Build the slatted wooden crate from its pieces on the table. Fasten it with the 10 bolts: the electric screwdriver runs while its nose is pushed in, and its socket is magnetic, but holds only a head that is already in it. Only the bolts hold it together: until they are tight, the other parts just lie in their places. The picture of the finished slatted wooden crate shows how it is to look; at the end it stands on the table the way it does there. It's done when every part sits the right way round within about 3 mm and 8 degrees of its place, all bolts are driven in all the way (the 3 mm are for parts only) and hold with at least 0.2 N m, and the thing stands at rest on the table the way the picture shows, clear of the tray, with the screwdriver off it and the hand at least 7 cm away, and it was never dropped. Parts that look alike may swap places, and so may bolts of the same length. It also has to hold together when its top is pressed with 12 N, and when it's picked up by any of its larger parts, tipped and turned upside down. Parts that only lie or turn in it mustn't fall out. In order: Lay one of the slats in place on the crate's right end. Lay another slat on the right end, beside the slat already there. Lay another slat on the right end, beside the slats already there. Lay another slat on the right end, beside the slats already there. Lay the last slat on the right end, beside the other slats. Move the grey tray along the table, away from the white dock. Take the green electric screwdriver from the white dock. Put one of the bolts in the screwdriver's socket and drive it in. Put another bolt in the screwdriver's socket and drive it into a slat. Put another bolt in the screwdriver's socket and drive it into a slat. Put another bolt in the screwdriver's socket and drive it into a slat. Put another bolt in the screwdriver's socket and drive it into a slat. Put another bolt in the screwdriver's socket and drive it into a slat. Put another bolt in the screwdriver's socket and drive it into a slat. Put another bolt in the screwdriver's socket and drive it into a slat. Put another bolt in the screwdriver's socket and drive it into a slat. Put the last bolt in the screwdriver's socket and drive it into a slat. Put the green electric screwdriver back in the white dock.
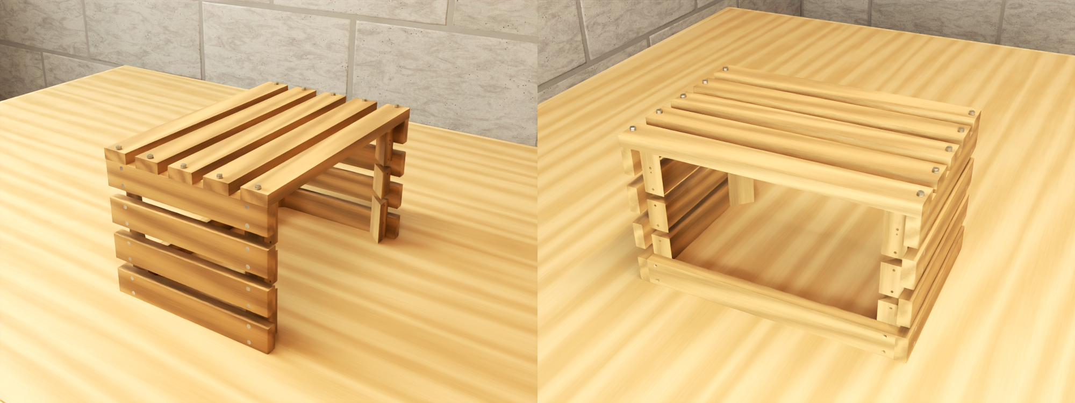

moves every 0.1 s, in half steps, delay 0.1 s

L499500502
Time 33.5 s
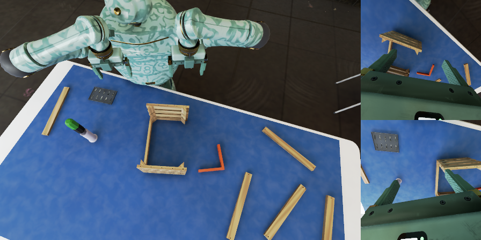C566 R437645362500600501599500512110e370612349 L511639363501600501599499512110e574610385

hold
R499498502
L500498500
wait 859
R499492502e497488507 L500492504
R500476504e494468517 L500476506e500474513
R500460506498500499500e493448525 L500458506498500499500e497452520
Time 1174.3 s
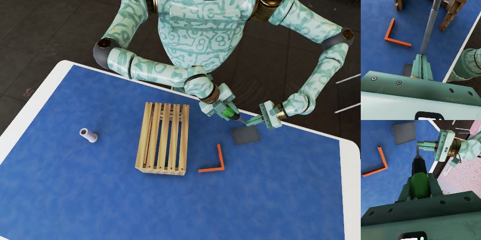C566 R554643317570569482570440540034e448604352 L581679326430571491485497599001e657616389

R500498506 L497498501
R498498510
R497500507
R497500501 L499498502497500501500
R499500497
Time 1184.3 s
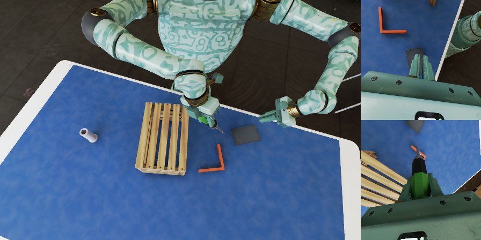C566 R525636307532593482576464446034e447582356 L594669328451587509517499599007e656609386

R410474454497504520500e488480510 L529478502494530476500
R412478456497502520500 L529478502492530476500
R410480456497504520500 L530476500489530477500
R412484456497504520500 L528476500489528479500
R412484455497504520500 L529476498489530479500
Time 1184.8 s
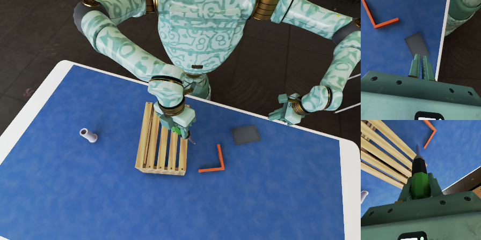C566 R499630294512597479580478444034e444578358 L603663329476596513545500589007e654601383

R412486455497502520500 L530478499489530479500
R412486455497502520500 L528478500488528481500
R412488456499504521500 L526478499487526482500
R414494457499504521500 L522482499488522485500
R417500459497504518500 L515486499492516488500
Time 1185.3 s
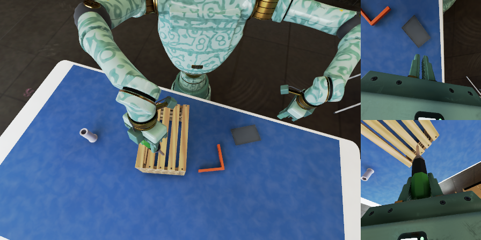C566 R475627282493597478581493442034e446580357 L611658328495600505567499575007e655597385

R433506467499502515500 L509490499494510493500
R448510474500502513500
R470512484499500508500
R488508493499500504500
R496504500
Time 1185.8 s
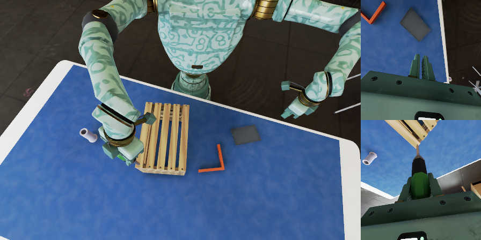C566 R461629274483596478581501441034e448584355 L612657328500600502571499570007e655597386

R499500502
hold
hold
hold
hold
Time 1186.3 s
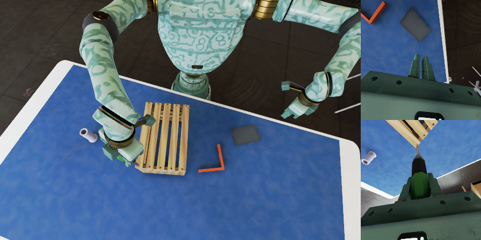C566 R461630274482596478581501441034e448584355 L612657328500600502571499570007e655597386

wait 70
R499498502
R497500501
R497502501
R499504502
R501506503
R501506503
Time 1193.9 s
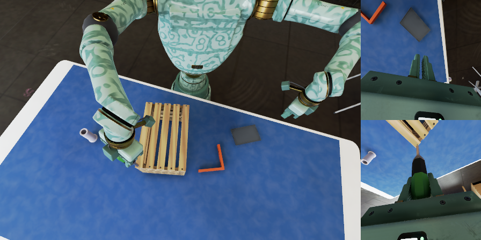C566 R461632274482596478580501441034e448585355 L612657328500600502571499570007e655597386

hold
hold
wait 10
R501498503
R501502503
R499504502
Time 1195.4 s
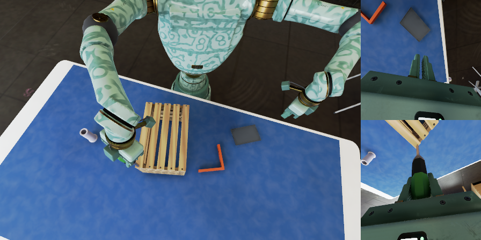C566 R461633274482596478581501441034e447585355 L612657328500600502571499570007e655597386

R499506502
R499506502
R499506502
R499506502
R499504502
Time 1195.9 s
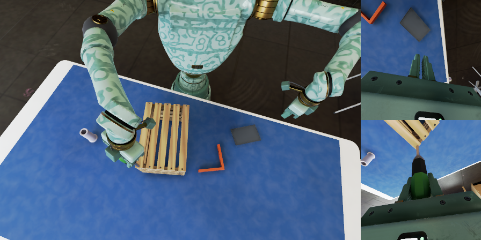C566 R461636274482596478581501441034e447587355 L612657328500600502571499570007e655597386

R499506502
R499508502
hold
R500506500
R500506500500500500500
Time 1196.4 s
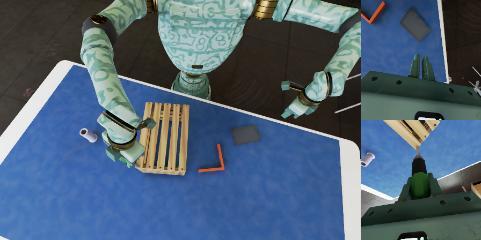C566 R461636274482596477580501441034e446587355 L612657328500600502571499570007e655597386

hold
hold
hold
hold
R500506500
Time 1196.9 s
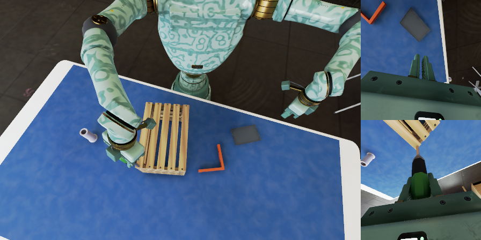C566 R461636274482596478580501441034e446587355 L612657328500600502571499570007e655597386

hold
hold
hold
R500506500
hold
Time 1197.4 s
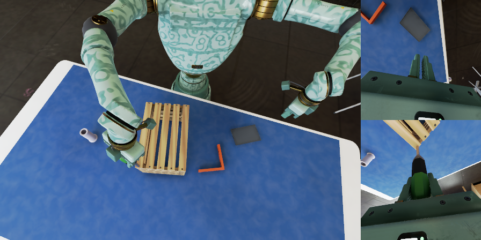C566 R461636274482596478580501441034e446587355 L612657328500600502571499570007e655597386

hold
hold
R500506500
hold
hold
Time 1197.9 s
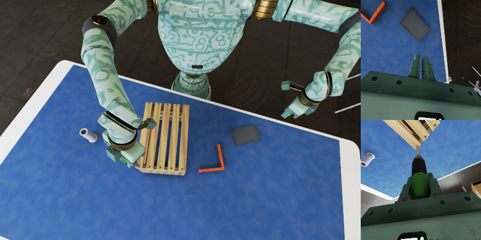C566 R461637274482596478580501441034e446587355 L612657328500600502571499570007e655597386

R499506502
hold
hold
R500506500
hold
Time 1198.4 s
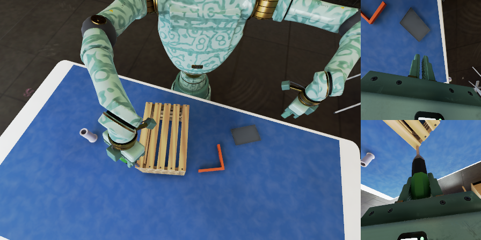C566 R461637274482596477580501441034e446587355 L612657328500600502571499570007e655597386

R500506500
hold
hold
R500506500
hold
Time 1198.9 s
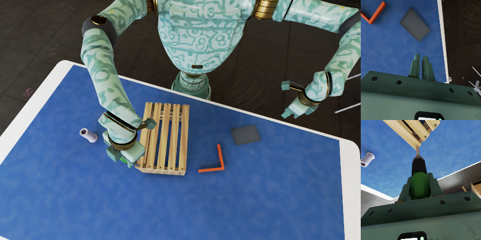C566 R461637274482596477580501441034e446587355 L612657328500600502571499570007e655597386

R500508500
hold
hold
hold
hold
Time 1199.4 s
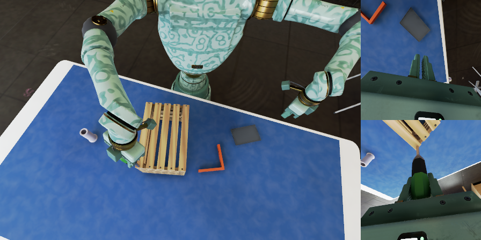C566 R461637274482596477580501441034e446587355 L612657328500600502571499570007e655597386

hold
hold
hold
hold
R500508500
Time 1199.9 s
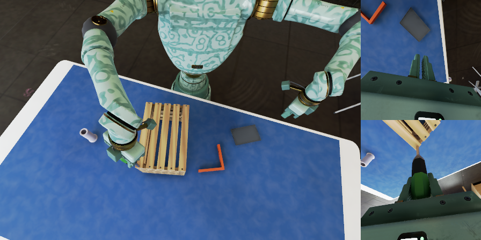C566 R461637274482596477580501441034e446587355 L612657328500600502571499570007e655597386

hold
hold
hold
hold
hold
